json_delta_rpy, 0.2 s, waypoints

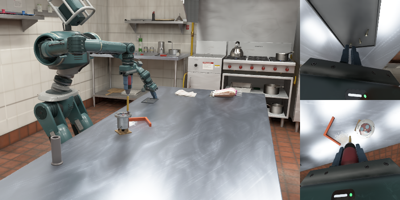R 468 -112 236, 0 0 -100, -12 -99 0, 36. L 403 586 23, 25 42 -87, -86 51 0, 9. Base. Camera 1095 -1598 553, -31 92 -24, 95 32 1

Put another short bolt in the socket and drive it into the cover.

{"right": {"position": {"x": -0.1, "y": 0.4, "z": 1.5}, "rotation": {"roll": 0.1, "pitch": -0.2, "yaw": -0.3}, "grip": 0.00}, "left": {"position": {"x": 0.0, "y": 0.0, "z": -4.0}, "rotation": {"roll": -0.4, "pitch": -0.1, "yaw": 0.0}}, "base": {"forward": 0.4, "left": -0.1, "turn_left": 0.0}}
